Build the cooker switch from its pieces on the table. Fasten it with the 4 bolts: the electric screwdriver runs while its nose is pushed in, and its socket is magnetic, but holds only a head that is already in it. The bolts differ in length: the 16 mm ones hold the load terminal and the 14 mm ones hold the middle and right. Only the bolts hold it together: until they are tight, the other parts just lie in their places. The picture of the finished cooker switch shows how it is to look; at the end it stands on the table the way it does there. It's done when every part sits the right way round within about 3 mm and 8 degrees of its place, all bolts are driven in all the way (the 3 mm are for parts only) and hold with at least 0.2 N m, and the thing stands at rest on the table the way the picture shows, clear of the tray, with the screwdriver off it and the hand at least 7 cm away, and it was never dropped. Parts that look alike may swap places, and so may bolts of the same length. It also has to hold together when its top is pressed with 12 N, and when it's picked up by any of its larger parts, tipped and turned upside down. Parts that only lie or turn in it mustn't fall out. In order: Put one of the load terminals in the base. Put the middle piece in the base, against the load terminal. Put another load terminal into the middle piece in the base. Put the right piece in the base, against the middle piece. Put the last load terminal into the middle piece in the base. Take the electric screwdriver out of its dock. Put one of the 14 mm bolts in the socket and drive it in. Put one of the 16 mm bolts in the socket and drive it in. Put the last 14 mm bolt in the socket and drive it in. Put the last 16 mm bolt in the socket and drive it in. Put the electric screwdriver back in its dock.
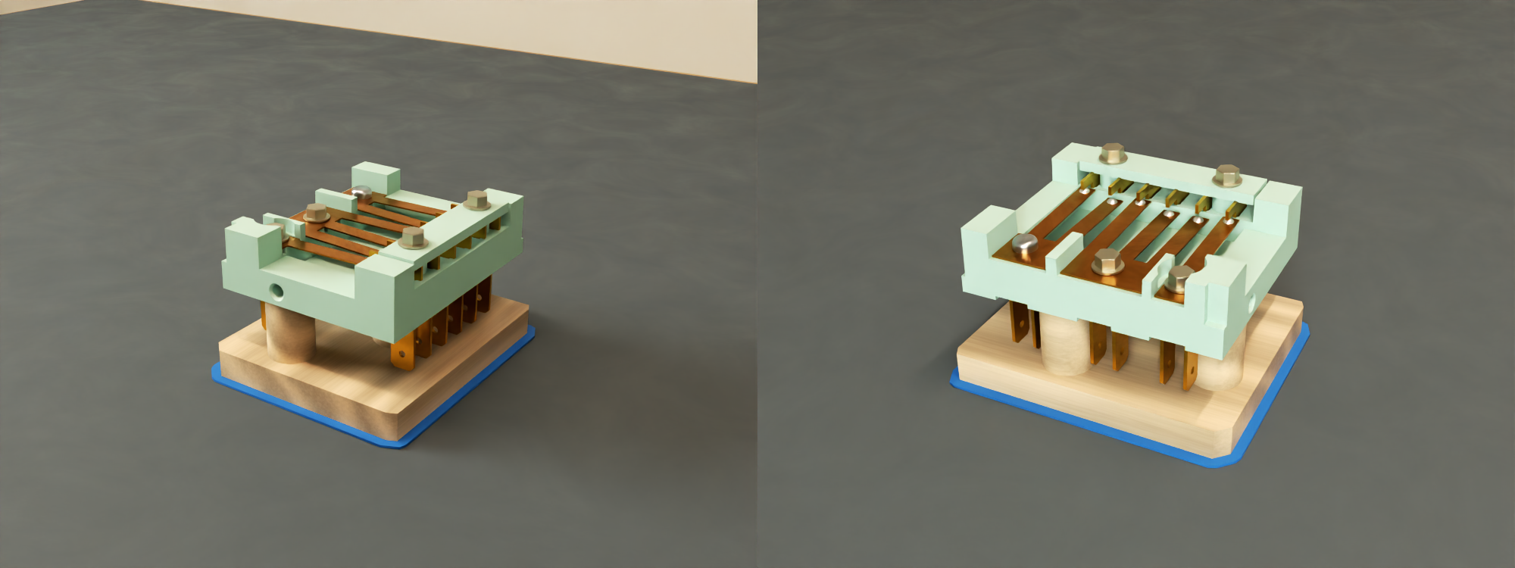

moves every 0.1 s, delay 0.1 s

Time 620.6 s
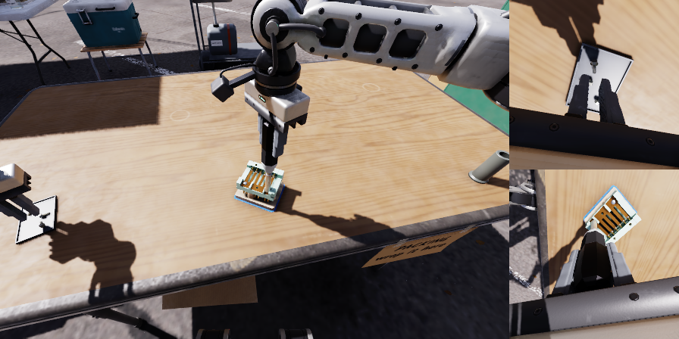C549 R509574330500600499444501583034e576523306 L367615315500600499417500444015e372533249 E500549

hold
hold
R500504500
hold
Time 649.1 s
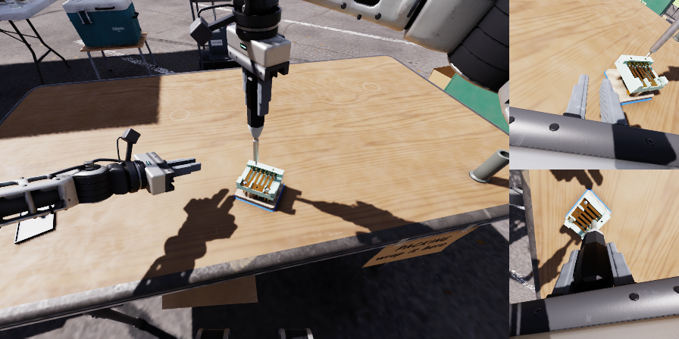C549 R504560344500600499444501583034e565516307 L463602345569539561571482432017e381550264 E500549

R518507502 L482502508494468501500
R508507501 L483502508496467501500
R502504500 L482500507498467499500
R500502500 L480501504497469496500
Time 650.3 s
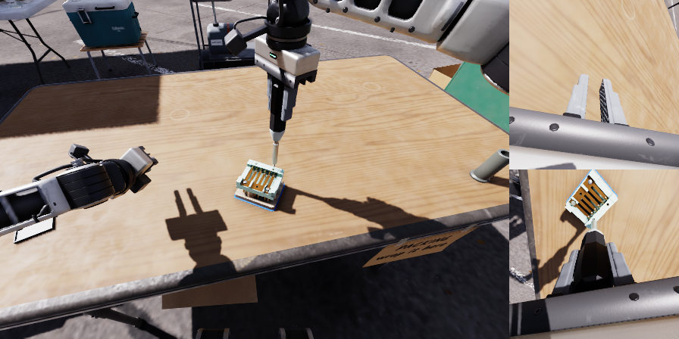C549 R513564345500600499444501583034e573519306 L431604346499564577569445546017e379554256 E500549

L464503490488479479500
L465504490488478480500
L466504490488476481500
L466504489488475482500
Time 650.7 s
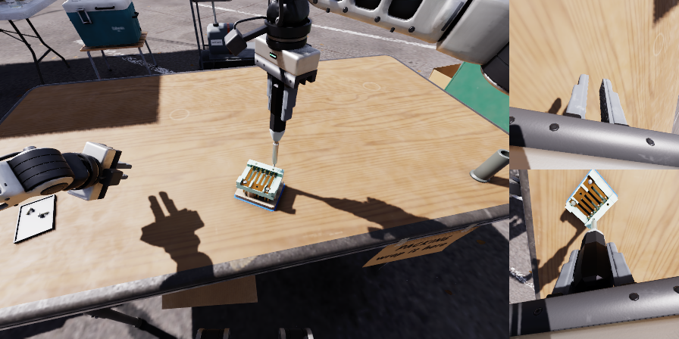C549 R513564345500600499444501583034e573519306 L416606341500577564531439573017e375546250 E500549

L465503489488475483500
L464502489488475485500
L464501489488474486500
L465502490488473487500
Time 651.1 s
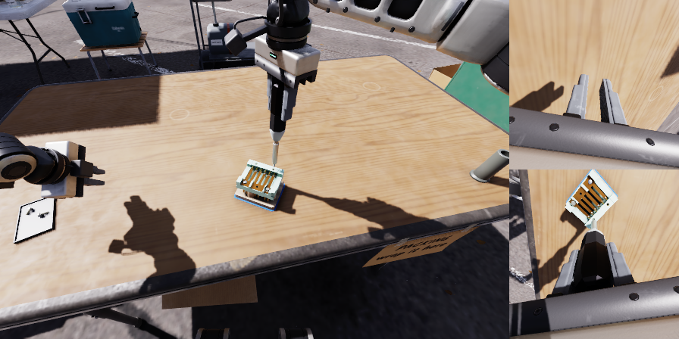C549 R513564345500600499444501583034e573519306 L401607337499587549486452586017e373541246 E500549

L465503491488472488500
L466503490488472489500
L465502490488472490500
L464502490488471492500
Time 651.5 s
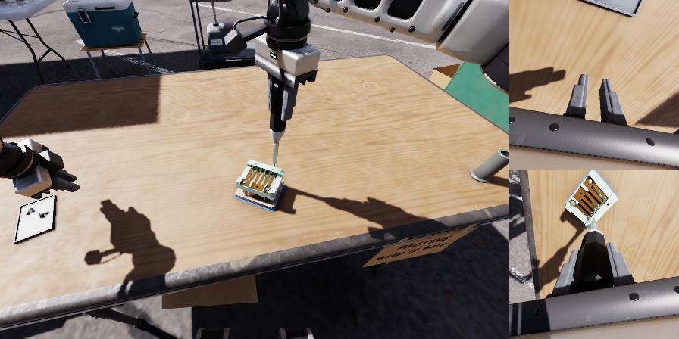C549 R513564345500600499444501583034e573519306 L386608332500595532444473578017e372539246 E500549

L463502491488470493500
L464501490488470495500
L465501489489471496500
L468504489490472497500
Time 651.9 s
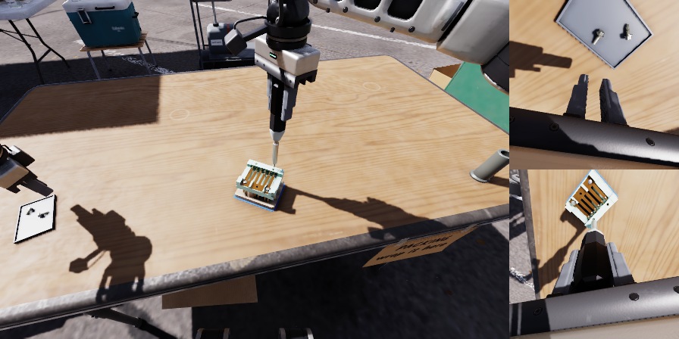C549 R513564345500600499444501583034e573519306 L370609328500599514413493548017e373541249 E500549

L472507489490476499500
L479509492492482500500
L486510494495488500500
L493509497498494501500
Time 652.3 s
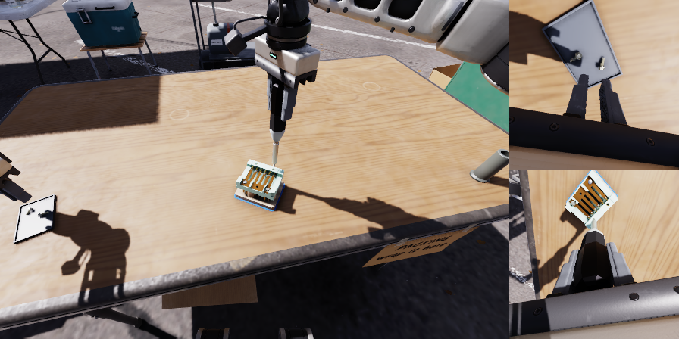C549 R513564345500600499444501583034e573519306 L358612324501600501401501515017e376545254 E500549

L498507498
L500503499500500500500
hold
hold
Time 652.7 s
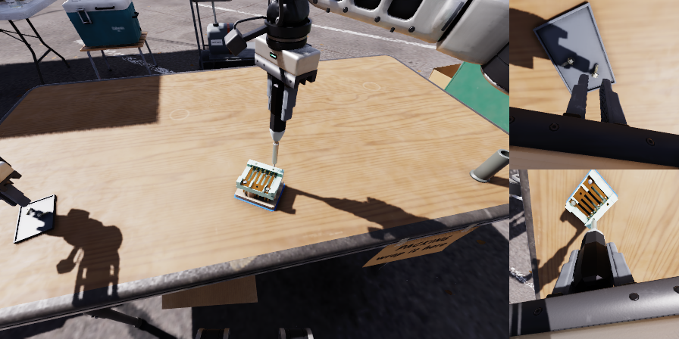C549 R513564345500600499444501583034e573519306 L357614323500600498400501510017e376546255 E500549

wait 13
R500499500
R500500500
R499502499
R499502499
hold
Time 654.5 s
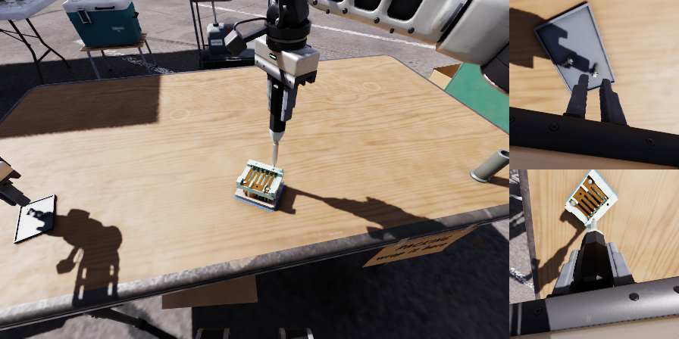C549 R513564345500600499444501583034e573519306 L357614323501600499400501510017e376546255 E500549

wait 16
R501500500
hold
R500502499
R500503499
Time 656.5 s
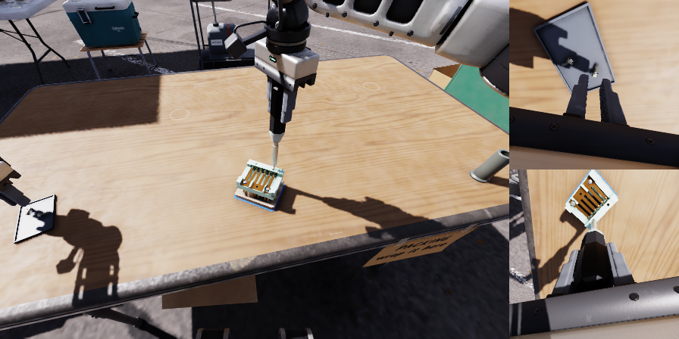C549 R513565345500600499444501583034e573519306 L357614323501600499400501510017e376546255 E500549

R500503500
L500500500
hold
hold
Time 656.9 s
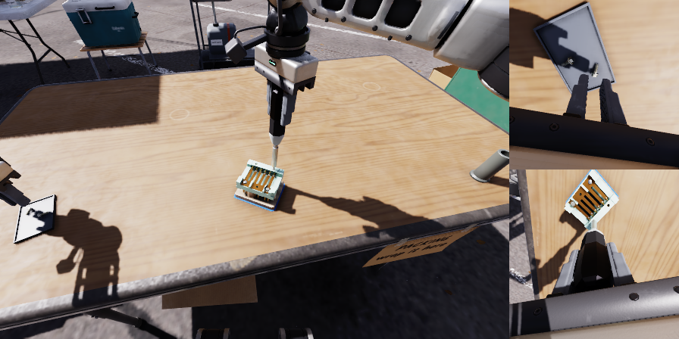C549 R513567345500600499444501583034e573520306 L357614323501600499400501510017e376546255 E500549

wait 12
R500500500
R501503500
R501505500
R500505500
R500504500
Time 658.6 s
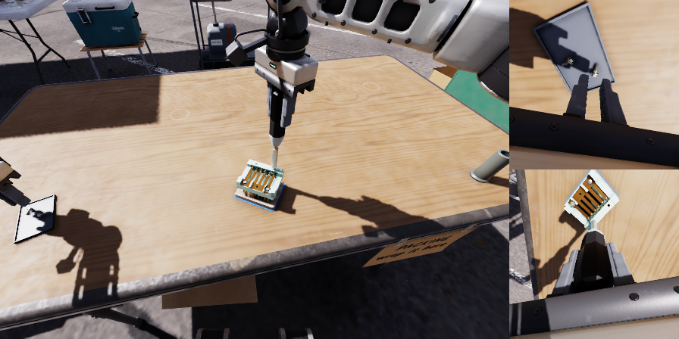C549 R513568345500600499444501583034e573521306 L357614323501600499400501510017e376546255 E500549

R500504500
hold
hold
R500503500
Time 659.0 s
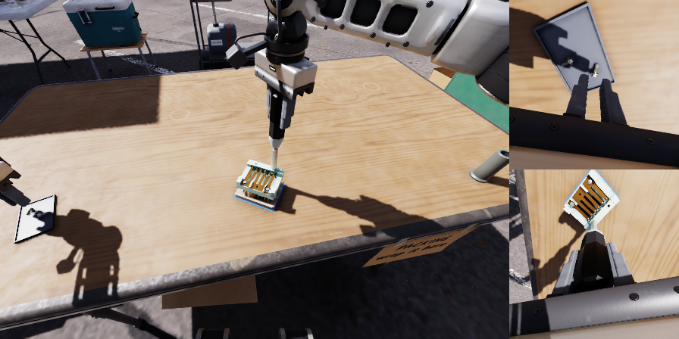C549 R513569345500600499444501583034e573521306 L357614323501600499400501510017e376546255 E500549

R500504500
hold
hold
hold
